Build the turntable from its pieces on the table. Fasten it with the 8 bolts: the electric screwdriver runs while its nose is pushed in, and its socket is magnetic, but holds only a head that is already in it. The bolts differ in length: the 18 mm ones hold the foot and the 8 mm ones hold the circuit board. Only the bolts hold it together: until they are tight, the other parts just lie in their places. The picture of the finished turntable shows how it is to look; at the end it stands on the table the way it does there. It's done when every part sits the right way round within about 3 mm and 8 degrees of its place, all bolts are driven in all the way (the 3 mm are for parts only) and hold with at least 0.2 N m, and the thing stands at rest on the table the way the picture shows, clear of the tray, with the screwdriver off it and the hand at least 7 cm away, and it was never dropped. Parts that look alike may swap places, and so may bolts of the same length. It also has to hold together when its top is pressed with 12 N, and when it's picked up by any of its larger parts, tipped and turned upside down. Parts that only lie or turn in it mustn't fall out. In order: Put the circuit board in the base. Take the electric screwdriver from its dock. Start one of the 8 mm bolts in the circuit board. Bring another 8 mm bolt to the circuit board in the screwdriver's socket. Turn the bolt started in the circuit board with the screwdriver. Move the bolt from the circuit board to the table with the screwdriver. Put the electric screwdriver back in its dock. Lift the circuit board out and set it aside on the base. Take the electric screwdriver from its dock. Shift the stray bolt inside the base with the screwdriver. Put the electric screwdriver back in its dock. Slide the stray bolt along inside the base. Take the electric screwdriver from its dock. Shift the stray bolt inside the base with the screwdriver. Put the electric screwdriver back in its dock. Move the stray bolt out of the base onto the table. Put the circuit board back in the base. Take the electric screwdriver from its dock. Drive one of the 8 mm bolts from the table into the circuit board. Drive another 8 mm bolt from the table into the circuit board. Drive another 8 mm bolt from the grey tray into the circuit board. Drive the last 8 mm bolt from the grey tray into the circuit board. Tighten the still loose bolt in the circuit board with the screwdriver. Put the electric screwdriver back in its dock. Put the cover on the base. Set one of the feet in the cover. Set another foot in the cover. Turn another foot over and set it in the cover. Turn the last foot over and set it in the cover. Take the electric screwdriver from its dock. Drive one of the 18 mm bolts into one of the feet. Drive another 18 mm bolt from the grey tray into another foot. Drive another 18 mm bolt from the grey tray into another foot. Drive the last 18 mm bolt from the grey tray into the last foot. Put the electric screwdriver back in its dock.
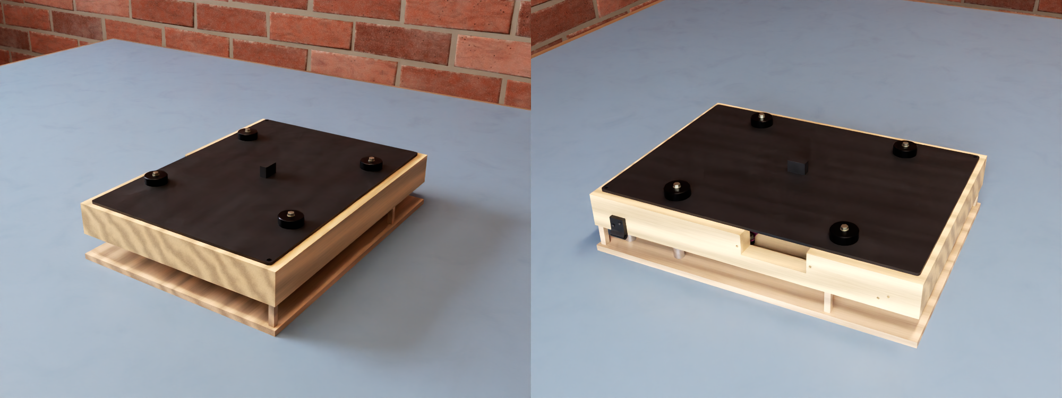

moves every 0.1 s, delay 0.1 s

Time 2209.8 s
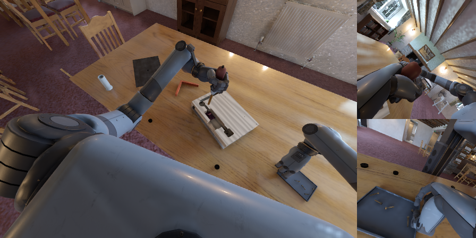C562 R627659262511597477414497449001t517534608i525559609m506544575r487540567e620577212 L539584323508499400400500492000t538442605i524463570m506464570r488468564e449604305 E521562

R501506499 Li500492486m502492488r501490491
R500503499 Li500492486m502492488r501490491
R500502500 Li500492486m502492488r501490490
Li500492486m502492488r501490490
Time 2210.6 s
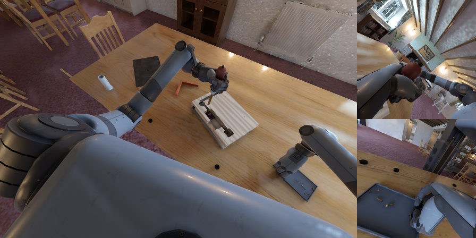C562 R627662262511597478414498449000t518535607i525559609m506544575r487540567e620578213 L539584323508499400400500492000t538442605i524463570m506464570r488468564e450604305 E521562

Li500492486m502492488r501490491
Rt499499502 Li500492486m502492488r501490491
Rt499498502 Li500492486m502492488r501490490
Li500492486m502492488r501490490
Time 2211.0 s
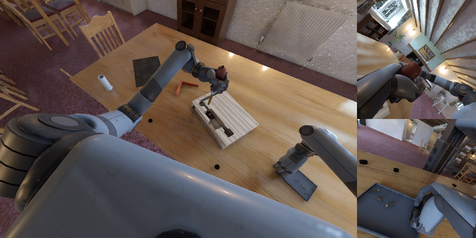C562 R627662262511597478414498449000t518535607i525559609m506544575r487540567e620578213 L539584323508499400400500492000t538442605i524463570m506464570r488468565e450604305 E521562

Rt500504501i500495500 Li500492486m502492488r501490490
Li500492486m502492488r501490490
Rt500504500i500495500 Li500492486m502492488r501490491
Rt500503500i500495500 Li500492486m502492488r501490491
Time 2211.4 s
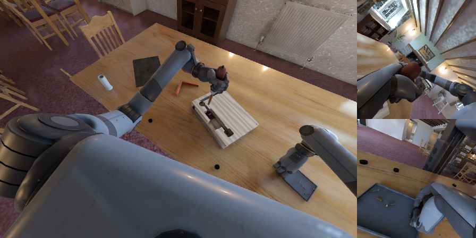C562 R627661262511597478414498449000t518538607i525555609m506544575r487540567e620578213 L539584323508499400400500492000t538442605i524463570m506464570r488468564e449604305 E521562

Rt499503500 Li500492486m502492488r501490491
Li500492486m502492488r501490490
Rt500499500i500499499 Li500492486m502492488r501490490
Rt500501499i500497498m500500498r500500498 Li500492486m502492488r501490490
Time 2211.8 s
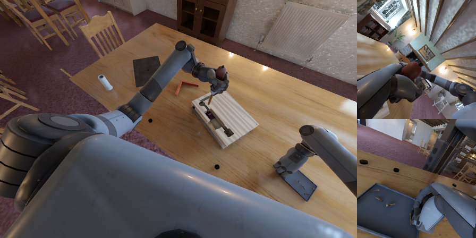C562 R627661262511597478414498449000t518540607i524552609m506544575r487540567e620578213 L539584323508499400400500492000t538442605i524463570m506464570r488468565e450604305 E521562

R499501499m500500497r500500497 Li500492486m502492488r501490490
R500499500 Li500492486m502492488r501490490
R500497500m500500497r500500497 Li500492486m502492488r501490491
R500495500t501502499m500500497r500500497 Li500492486m502492488r501490491
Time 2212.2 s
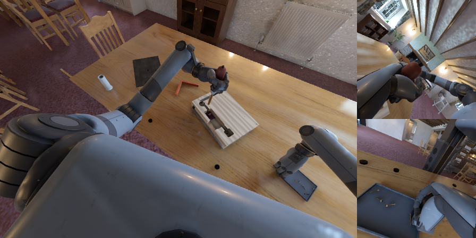C562 R627661262511597477414498449000t517539607i524551609m506544572r487540564e620578213 L539584323508499400400500492000t538442605i524463570m506464570r488468564e449604305 E521562

R499496499m500500497r500500497 Li500492486m502492488r501490491
R499498499m500500497r500501498 Li500492486m502492488r501490490
Li500492486m502492488r501490490
Rr500501499 Li500492486m502492488r501490490
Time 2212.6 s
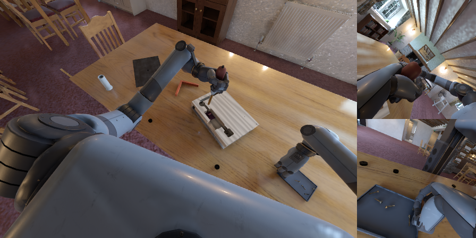C562 R627660262511597477414498449000t517539607i524551609m506544568r487541561e620577212 L539584323508499400400500492000t538442605i524463570m506464570r488468565e449604305 E521562

Li500492486m502492488r501490490
Li500492486m502492488r501490491
Li500492486m502492488r501490491
Li500492486m502492488r501490491
Li500492486m502492488r501490490
Li500492486m502492487r501490490
Li500492486m502492487r501490490
Li500492486m502492488r501490490
R500499500 Li500492486m502492488r501490491
R500495500 Li500492486m502492488r501490491
R500489499 Li500492486m502492488r501490491
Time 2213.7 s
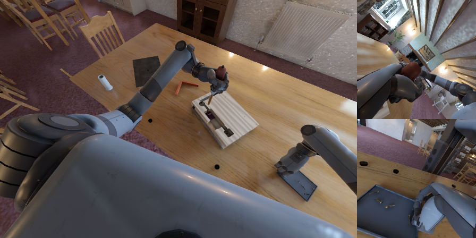C562 R627660262511597477414498449000t517539607i524551609m506544568r487541560e620577212 L539584323508499400400500492000t538442605i524463570m506464570r488468564e449604305 E521562

R499483500499504499500e505488497 Li500492486m502492488r501490491
R496479503497508497500 Li500492486m502492488r501490491
R494481506495514494500 Li500492486m502492488r501490490
R491488508493521492500 Li500492486m502492488r501490490
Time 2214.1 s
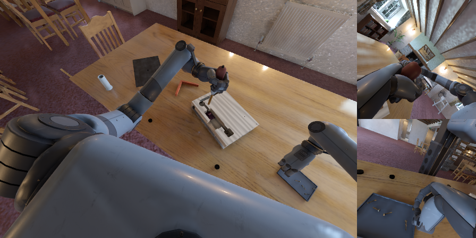C562 R626652262512596473410499456000t517539607i524551609m506544568r487541560e622572211 L539583323508499400400500492000t538442605i524463570m506464570r488468565e449604305 E521562

R490493509491526491500 Li500492486m502492488r501490490
R489497508489527491500 Li500492486m502492488r501490491
R489497508488528491500 Li500492486m502492488r501490491
R488497507487528493500 Li500492486m502492488r501490491
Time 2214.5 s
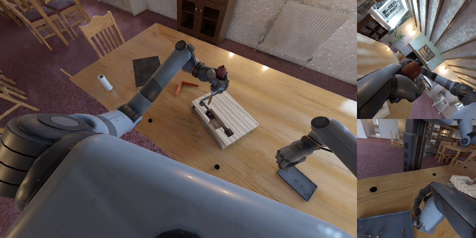C562 R621649265511588455401509493000t517539607i524551609m506544568r487541560e622573212 L539583323508499400400500492000t538442605i524463570m506464570r488468564e449604305 E521562

R489497507486528494500 Li500492486m502492488r501490491
R491498508486528496500 Li500492486m502492488r501490491
R492498508486528498500 Li500492486m502492488r501490491
R492497507485528499500 Li500492486m502492488r501490490
